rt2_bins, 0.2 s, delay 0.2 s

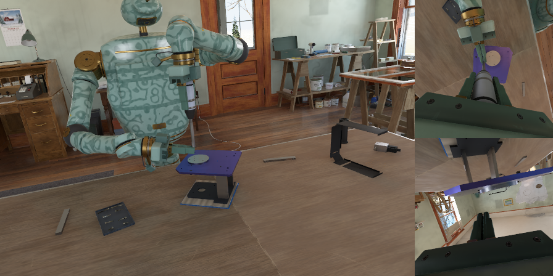R 537 60 184, 26 95 -17, -97 26 0, 2. L 539 69 335, 0 0 -100, -76 65 0, 36. Base. Camera 1406 -94 537, -91 22 -34, 27 96 -9

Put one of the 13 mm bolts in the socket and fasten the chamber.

0 128 128 128 128 128 128 214 128 128 128 128 128 128 194 128 128 128
